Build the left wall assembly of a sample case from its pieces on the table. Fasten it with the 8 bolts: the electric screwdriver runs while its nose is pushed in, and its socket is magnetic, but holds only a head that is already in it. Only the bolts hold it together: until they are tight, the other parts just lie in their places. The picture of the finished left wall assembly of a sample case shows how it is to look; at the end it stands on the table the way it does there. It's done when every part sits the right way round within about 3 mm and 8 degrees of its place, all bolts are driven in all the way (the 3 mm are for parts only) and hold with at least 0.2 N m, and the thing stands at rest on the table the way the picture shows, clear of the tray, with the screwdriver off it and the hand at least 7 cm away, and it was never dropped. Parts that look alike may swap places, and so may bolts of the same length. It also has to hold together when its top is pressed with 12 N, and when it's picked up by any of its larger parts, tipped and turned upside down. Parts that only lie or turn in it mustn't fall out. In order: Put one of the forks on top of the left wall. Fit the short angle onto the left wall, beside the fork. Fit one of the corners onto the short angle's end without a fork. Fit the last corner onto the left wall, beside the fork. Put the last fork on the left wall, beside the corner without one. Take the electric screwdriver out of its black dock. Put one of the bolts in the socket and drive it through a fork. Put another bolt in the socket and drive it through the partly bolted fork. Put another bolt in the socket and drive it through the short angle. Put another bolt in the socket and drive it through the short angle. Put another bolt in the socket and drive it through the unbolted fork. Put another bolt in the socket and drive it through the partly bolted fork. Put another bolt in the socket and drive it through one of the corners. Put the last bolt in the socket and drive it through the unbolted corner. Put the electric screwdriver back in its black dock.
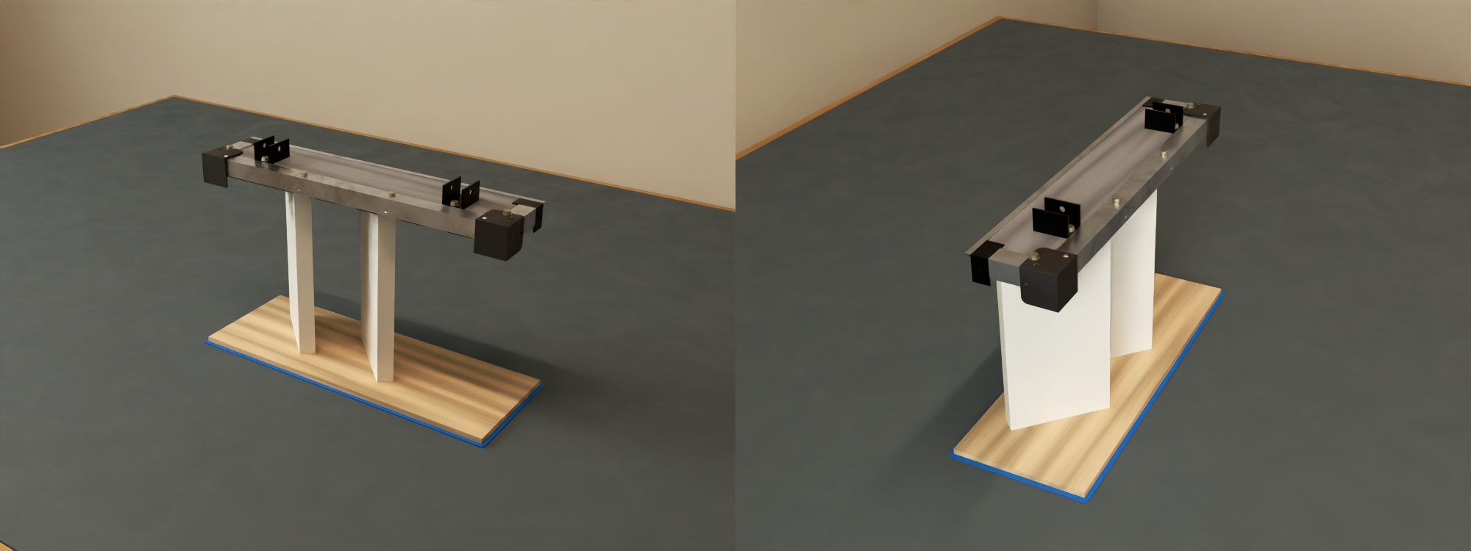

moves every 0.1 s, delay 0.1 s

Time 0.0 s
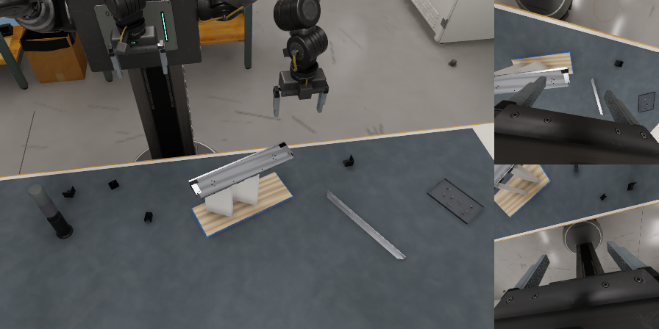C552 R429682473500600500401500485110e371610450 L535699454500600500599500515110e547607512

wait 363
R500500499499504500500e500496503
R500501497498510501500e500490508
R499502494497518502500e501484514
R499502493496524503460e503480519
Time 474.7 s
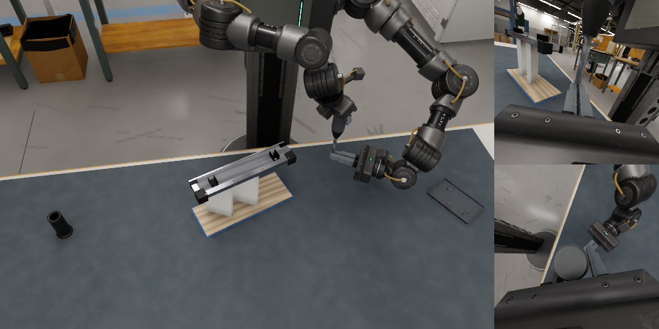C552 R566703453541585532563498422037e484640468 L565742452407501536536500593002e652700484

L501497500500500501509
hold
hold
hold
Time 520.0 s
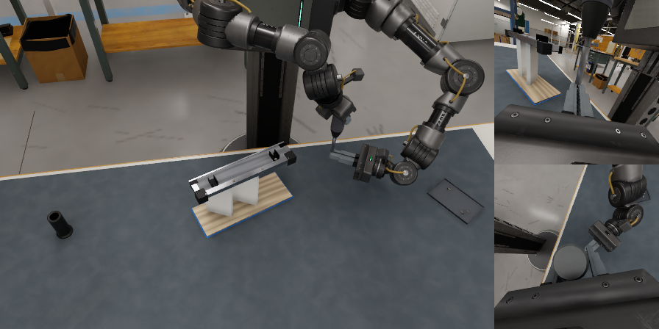C552 R566703454542585533563499422037e483640468 L564742453406501535535500594003e653692480

hold
hold
hold
hold
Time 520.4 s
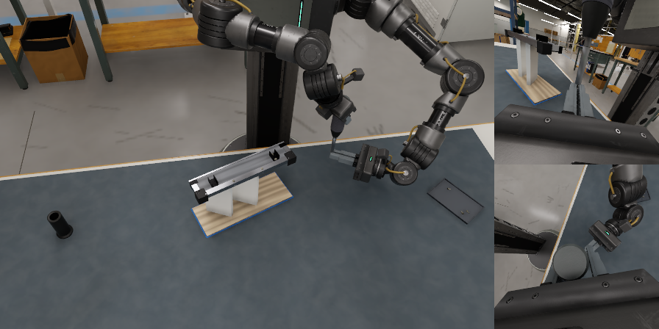C552 R566703454542585533563499422037e483639468 L564742453407501536536500593003e653692480

hold
hold
hold
hold
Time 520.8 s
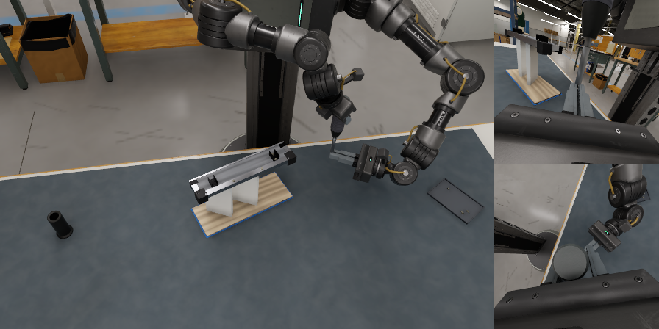C552 R566703454542585533563499422037e483640468 L564742453407501535535500593003e653692480

L500499500500500501514
L500499500500500501507
L500499500
L500502501501500500500
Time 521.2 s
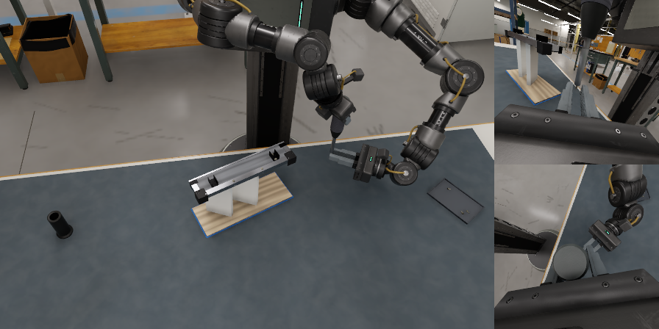C552 R566704454541585533563499422037e483640468 L564741453407500536536501593017e653692480

L500503501501500500497
L500503501
L500504501
R499492500 L504508500
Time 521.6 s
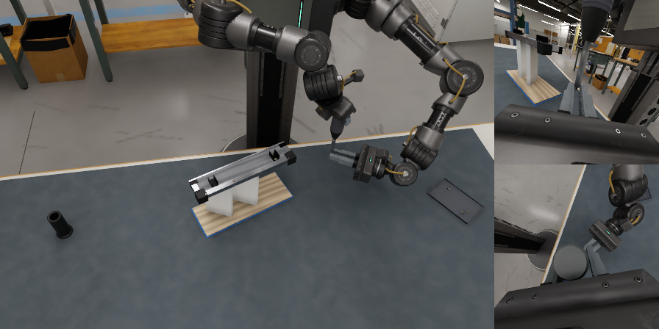C552 R566705454541585533563499422037e484640468 L564742453407500536536500593011e653692480

R498484500 L508513498
R494480498501500498500 L515515495501499499500
R489482494500500496500 L520508493501498499504
R480487490501501493500 L523506493505494497500
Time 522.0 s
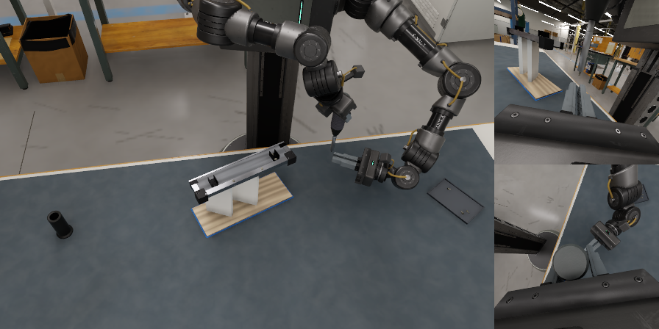C552 R565700453542585533563499422037e482638468 L568745451406499535535500594006e652694480

R472488485502502490500 L524508493510489495500
R465489481502502488500 L525511494515484493500
R460489479502502487500 L527513494519479491500
R458488479502504489500 L529514494520478490500
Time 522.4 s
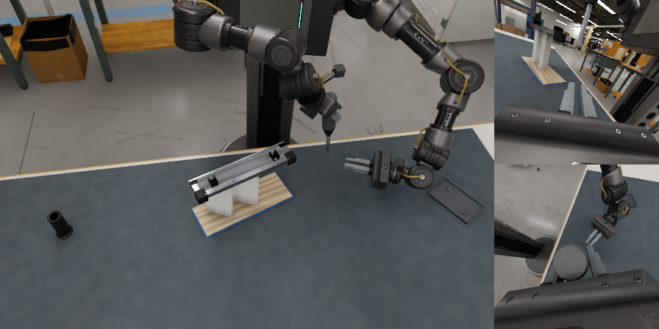C552 R555695447553578533561492421037e466640464 L578749448402502522521486597010e658696488

R456487479503506492500 L533515494520478489500
R455485478503507496500 L537515495519482485500
R454486478503509499500 L542515498517487481500
R453486476502510502500 L546513500514495477500
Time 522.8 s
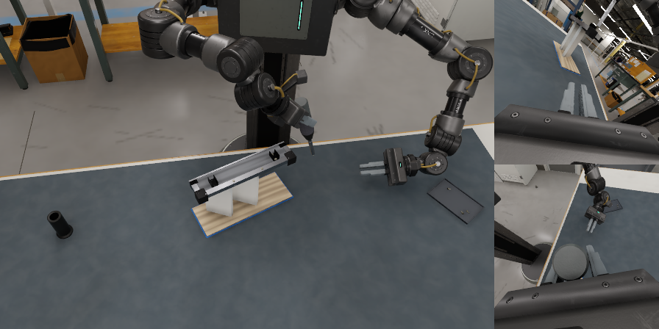C552 R538691439564570532554489416037e447643464 L591755446401516495489458590010e667693501

R452489477502511505500 L547511503510504474500
R452489478502511506500e479481510 L548507505506512472500
R452490480501511507500 L550505506504517470500
R452489481500511508500 L553503504501518469500
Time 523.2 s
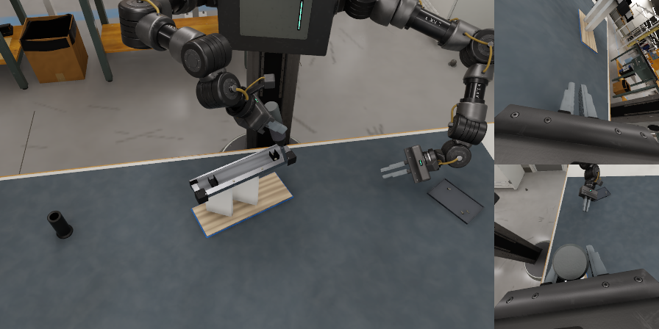C552 R518686429565572524541494409037e436638467 L610760447413549501474452584010e670679500

R450488481500511509500 L557503500497519468500
R452489482500510508500 L560503497494518469500
R453491481499509508500 L563502494491517469500e495482491
R458494483499508508500e503483507 L562503493489515470500
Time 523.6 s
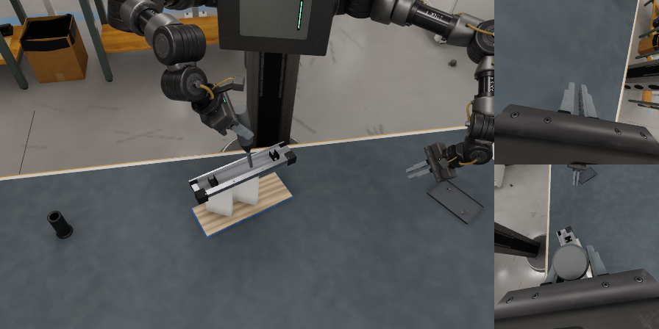C552 R498682421559579515527498404037e431630471 L633762448443581516476465591010e666667490

R465495485499507507500 L561503492487514471500e505492508
R475497489499505505500 L553501491487513475500
R481505493500503504500 L545503494489511478500
R488510496 L534505494492508483500
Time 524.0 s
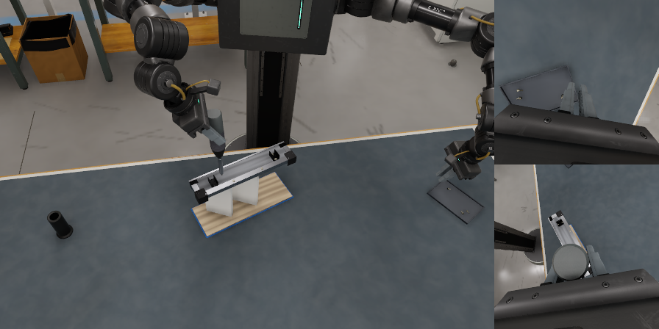C552 R484681414553585508517499402037e432624473 L657763445481598508485489598010e668663493

R495513497500501501500 L525508494494506488500
R499511499 L515513496496504493500
L506515498
L501512500
